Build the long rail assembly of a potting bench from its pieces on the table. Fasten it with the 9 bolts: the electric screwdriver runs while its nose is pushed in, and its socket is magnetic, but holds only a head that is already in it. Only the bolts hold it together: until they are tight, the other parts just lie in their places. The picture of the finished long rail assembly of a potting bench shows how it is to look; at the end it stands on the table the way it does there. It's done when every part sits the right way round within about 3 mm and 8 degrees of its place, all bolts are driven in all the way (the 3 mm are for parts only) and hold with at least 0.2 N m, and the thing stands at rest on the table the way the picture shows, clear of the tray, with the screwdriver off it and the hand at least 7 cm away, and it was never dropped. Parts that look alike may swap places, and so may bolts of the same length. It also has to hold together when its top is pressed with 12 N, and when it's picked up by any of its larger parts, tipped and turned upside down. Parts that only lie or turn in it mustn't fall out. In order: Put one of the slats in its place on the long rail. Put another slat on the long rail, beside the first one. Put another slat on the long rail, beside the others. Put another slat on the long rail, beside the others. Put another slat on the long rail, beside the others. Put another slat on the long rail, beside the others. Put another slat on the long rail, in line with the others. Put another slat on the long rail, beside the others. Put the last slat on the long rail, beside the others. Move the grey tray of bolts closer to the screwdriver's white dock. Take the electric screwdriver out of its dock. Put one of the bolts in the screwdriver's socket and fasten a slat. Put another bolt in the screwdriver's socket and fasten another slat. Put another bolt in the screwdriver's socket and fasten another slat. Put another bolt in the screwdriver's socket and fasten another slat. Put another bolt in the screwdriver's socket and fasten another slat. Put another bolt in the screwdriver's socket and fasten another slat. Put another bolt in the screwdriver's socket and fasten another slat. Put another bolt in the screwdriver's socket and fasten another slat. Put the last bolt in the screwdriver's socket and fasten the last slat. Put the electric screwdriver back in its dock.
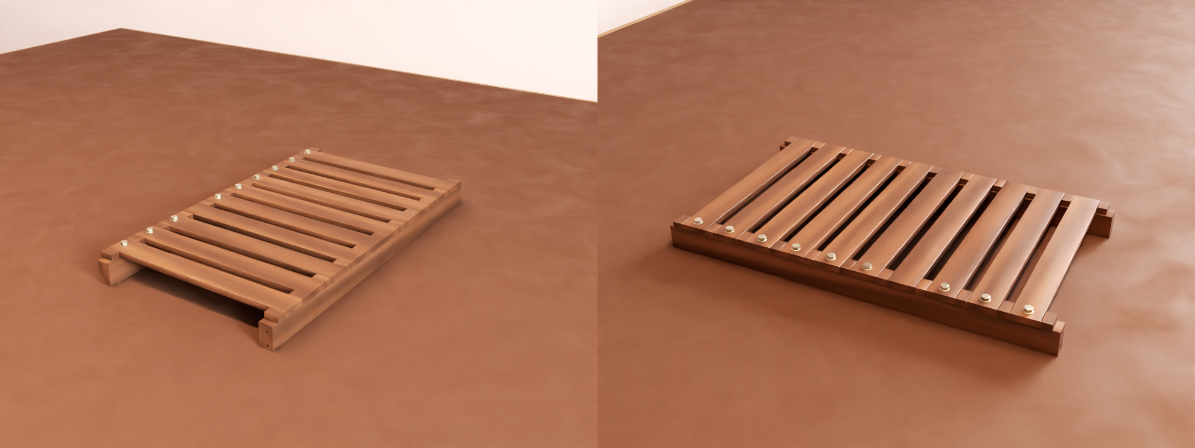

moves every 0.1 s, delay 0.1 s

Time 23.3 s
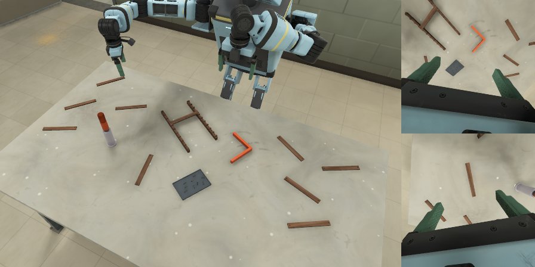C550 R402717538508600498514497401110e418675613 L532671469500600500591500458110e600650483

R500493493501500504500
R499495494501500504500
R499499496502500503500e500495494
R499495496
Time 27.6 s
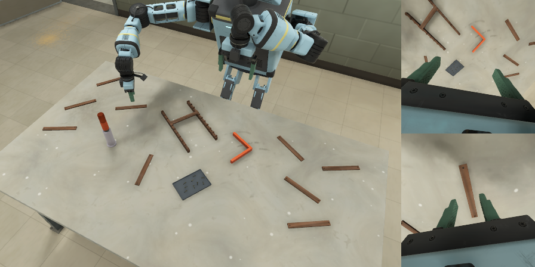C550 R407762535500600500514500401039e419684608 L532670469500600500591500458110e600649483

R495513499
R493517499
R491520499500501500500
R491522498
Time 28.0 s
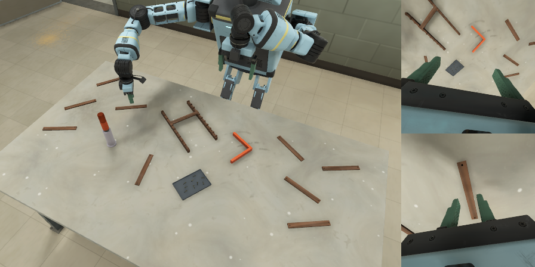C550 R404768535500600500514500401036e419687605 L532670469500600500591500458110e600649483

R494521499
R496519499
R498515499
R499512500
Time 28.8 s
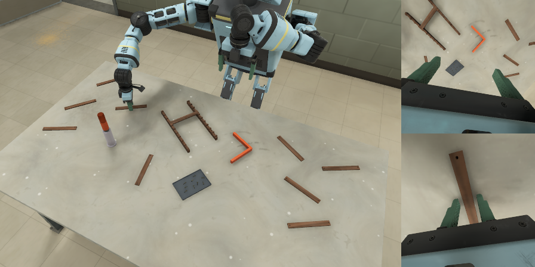C550 R402780535500600500513500401036e420692602 L532670469500600500591500458110e600649483

R500501500501500500464
hold
hold
hold
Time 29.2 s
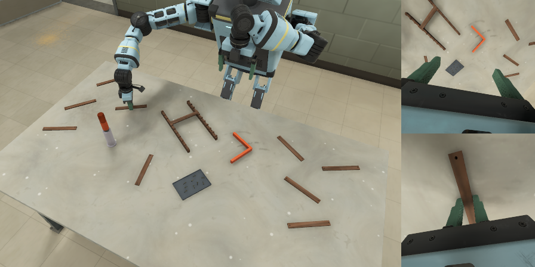C550 R402780534500600500513500401020e420692601 L532670469500600500591500458110e600649483

hold
hold
L500500500
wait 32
R500500501 L499500501500500500460
R499496501 L497503502502499501460
R500490499 L495506504504498503460e502502499
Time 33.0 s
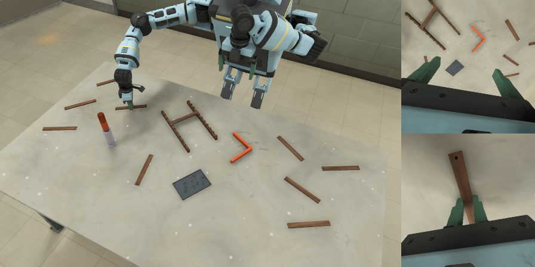C550 R402780535500600501513501401020e420692602 L532671469500600500591500458110e600650483

R502482496498501499500e498490503 L492510507507497506500e506502498
R506477493497501498500 L488513510510495508500e508504497
R512474485494502495500 L484515513513494510460e507507496
R520480479493503492500 L482521514516493510460
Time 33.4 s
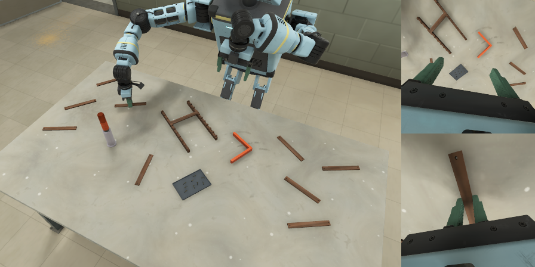C550 R403772532502600497512497401020e419688604 L528675473490599512592514464083e603652482

R526482468489505489500e500498497 L483520514516493510468
R532484460486506487500 L484520512516493510500
R534487458485506485500 L487522510517493510500
R534488458485506484500 L489523508517494510500
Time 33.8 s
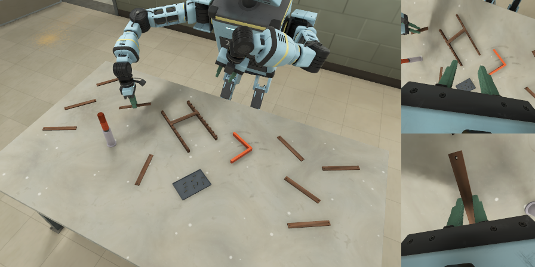C550 R416764518518596480502479402020e420689601 L520684479473591533592535480044e605663478

R534488457485506484500 L491523508517494509500
R535488458485506484500e504509489 L492523507517494509500
R536487461485506484500 L493524506517494509500e510538498
R537486466485505483500 L493524506518495508500
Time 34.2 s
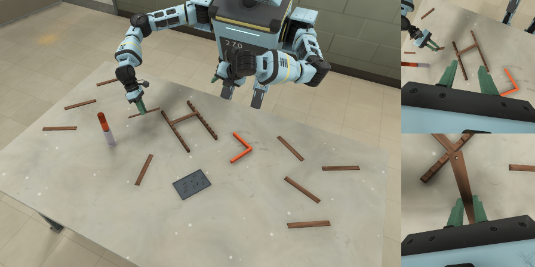C550 R429760502535585460488462408020e421692597 L517693482459577549588548497044e609674476

R541487475486505483500 L493525507519496507500
R545487485486505482500 L492524507518496507500
R549484493486504482500 L492522507518496508500
R551484500486503482500 L493522507519496508500
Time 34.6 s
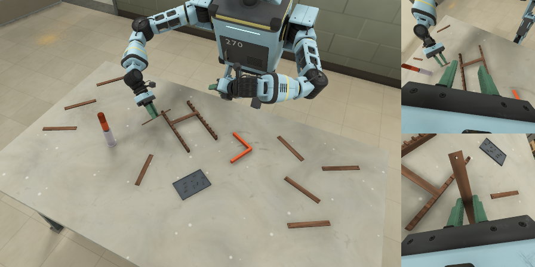C550 R450753490552560439467448421020e423700599 L513705485446553565580557519044e612694478

R552484502487503482500 L493523506519496507500
R552484503487503481500e506526513 L493523506518497506500
R552484504487502481500 L493523505519498507500
R550485505487501482500 L494522504519499507500
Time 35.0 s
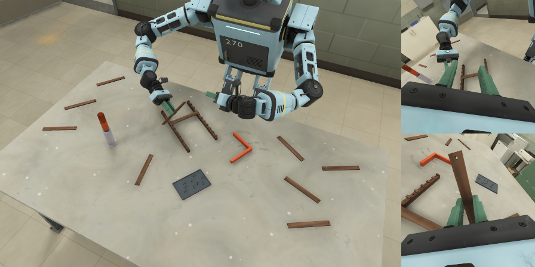C550 R472746491562531427449445434020e425711605 L510715487439527574573556539044e612710482

R545486504488501484500 L495519504516499506500
R537489504491501486500e525545509 L496517503513499504500
R527492502493501490500 L497511502510499503500e496513506
R517495501495500494500 L498507501507499502500
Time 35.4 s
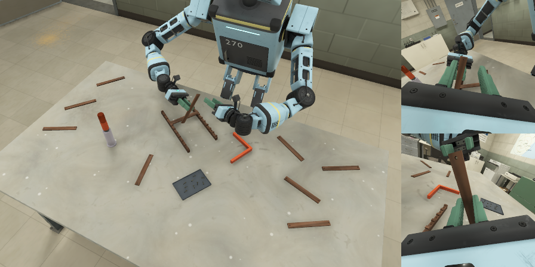C550 R490740493565505424436449442020e434729608 L508723489436505577567551553044e609719486

R508496500498500497500
hold
hold
hold
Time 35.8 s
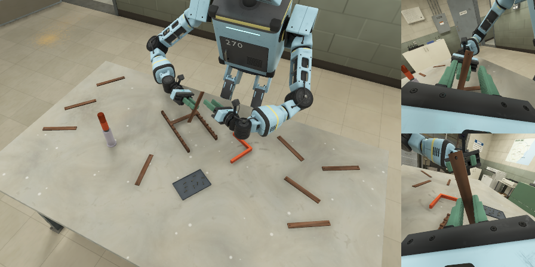C550 R493739493564500423434450444020e436731608 L508724489436500576566550556044e609720487

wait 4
L498501501500500500490
L496502503
L492504505
L489506508
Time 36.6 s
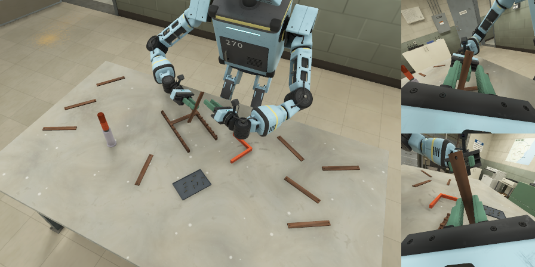C550 R493739493564500423434450444020e436731608 L506725490436501576566550556034e607721487

L487507510
L486507512
L486505512
L488502511
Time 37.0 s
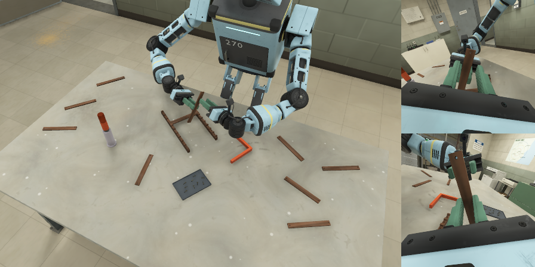C550 R493739493564500423434450444020e436731608 L501728494436500576566550556034e603722489

L492501509
L495500506501500500500
L497500503
hold
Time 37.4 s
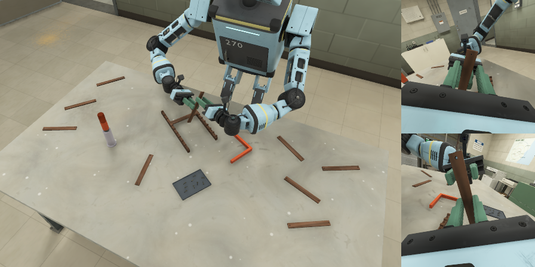C550 R493739493564500423434450444020e436731608 L497728498436500577566550556034e601723490

hold
hold
L500500500500500500466
hold
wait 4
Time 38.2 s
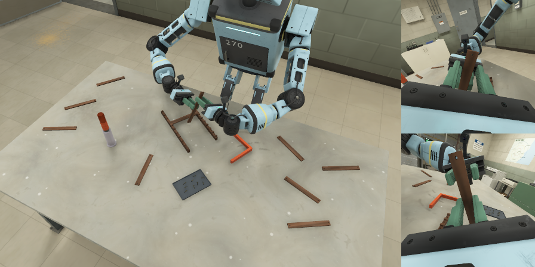C550 R493739493564500423434450444020e436731608 L497728498436500577566550556023e601723490

hold
hold
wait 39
R500501500499500500516
hold
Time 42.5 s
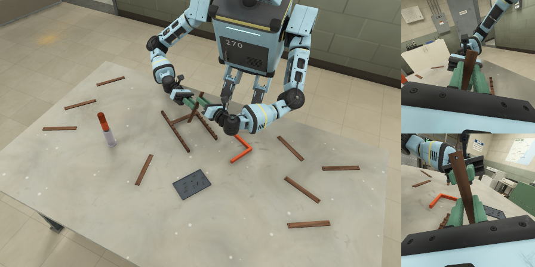C550 R493739493564500423434450444021e436731609 L497728498436500577566550556020e601723490

R500500500500500500500
R500499500
hold
hold
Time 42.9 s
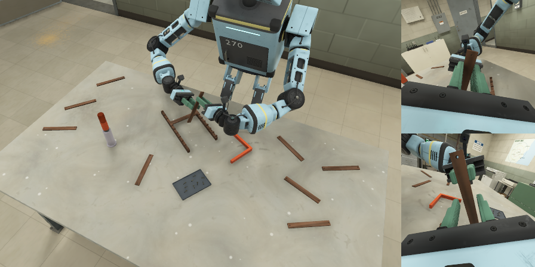C550 R493739493564500423434450445036e436731609 L497728498436500577566550556020e601723490

hold
R499500500 L501500500
R499500501500500500510e503503502
R496500505 L502500497
R493500509e503504511 L504500495499501500500
R487501511 L506502494496501500500
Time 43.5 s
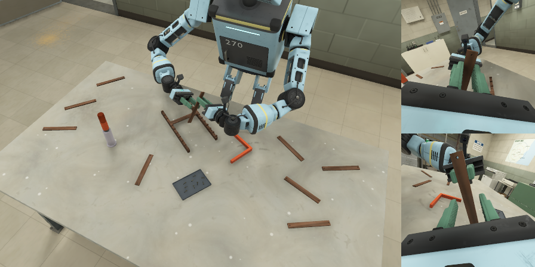C550 R491739495564500423434450444046e437732611 L498728497436500577567550555020e601723490

R483501512e502502516 L505506495491501500500
R478499511e503502515 L502511499485502501500
R474499508 L499516504478503501500
R471500505 L496521508472505501500
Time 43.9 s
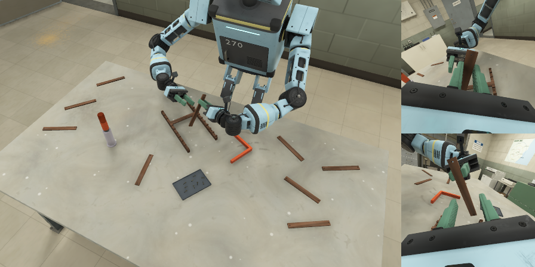C550 R482739499564500423434450444046e438732618 L499732496438517577568561541020e602719488

R471500503 L494523511468507501500
R471500501e502503502 L493524513467510500500
R470500500 L493523512467511500500e489479492
R471500500 L494523512468513499500
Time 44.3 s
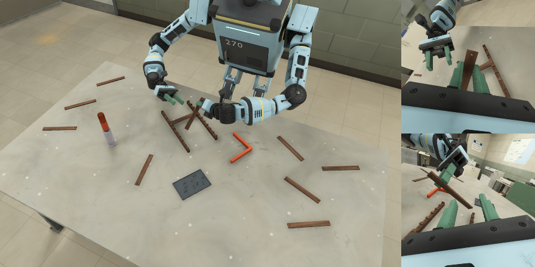C550 R471739500564500423434450444046e437732619 L497741501447548570570572504020e600715485

R470499501 L494523512469515498500
R470500501e500501497 L494523511471517497500
R470499501e503504495 L495521510471518496500
R471500501 L495520509472519495500
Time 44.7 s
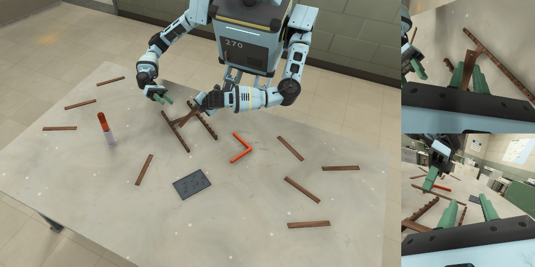C550 R456739500564500423434450444046e438733618 L494753506466581548566557451020e589704484

R471500501 L495520509474520493500
R470502500 L496522508478519493500
R469501499 L497521507482516494500
R472500499 L498520504488511495500
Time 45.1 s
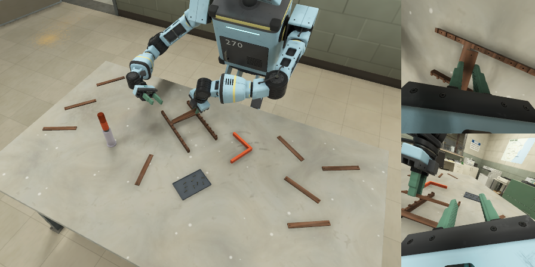C550 R443739500564500423434450444046e436731614 L492762509485596525551529419020e576698488

R476499500 L499519503493506497500
R482500500 L500515501496503499500
R488501499 L500511501
R494500499 L500506500
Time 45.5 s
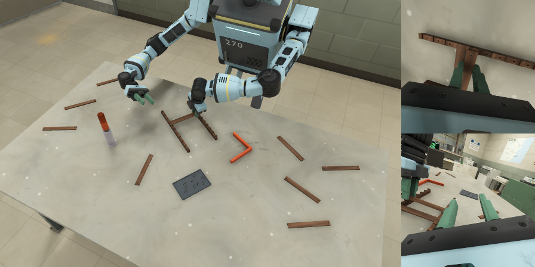C550 R435739500564500423434450444046e436730611 L491768510489598519547522414020e573699491

hold
hold
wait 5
R499500500
hold
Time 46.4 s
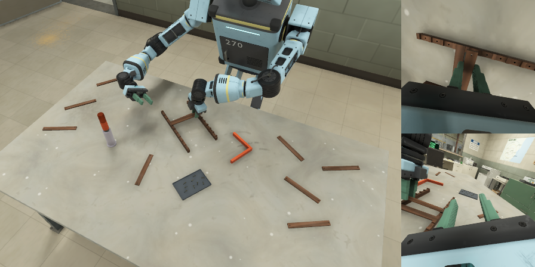C550 R434739500564500423434450444046e435730610 L492769510489598519547522415020e573700491

R500500500
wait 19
L500502500
L500504501501499501500
L500507501502498501500
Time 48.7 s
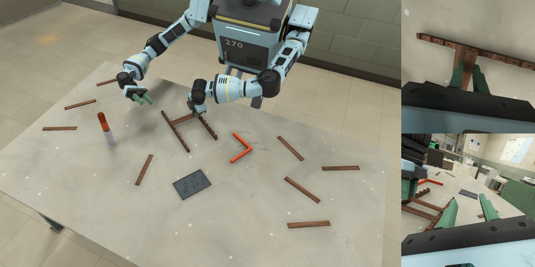C550 R434739500564500423434450444046e435730610 L491769510489597519547522415020e573701491

L499509500
L499509500501499500500
L500507500
L500504499
